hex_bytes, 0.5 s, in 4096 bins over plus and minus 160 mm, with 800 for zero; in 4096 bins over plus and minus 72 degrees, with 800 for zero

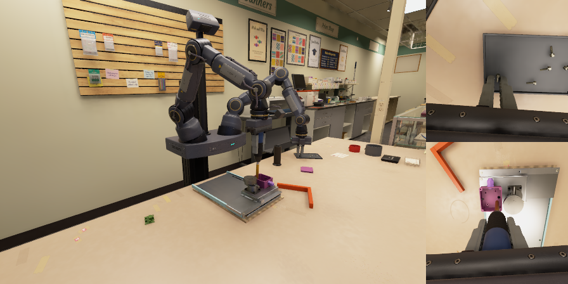R 169 211 716, -1 100 0, -73 -1 -68, 32. L 534 388 1150, -1 100 -3, 97 0 -26, 9. Base. Camera 1163, -1 24 97, 100 4 0

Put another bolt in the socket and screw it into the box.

800800800800800800CCD7F8805800800800800FFF800800800
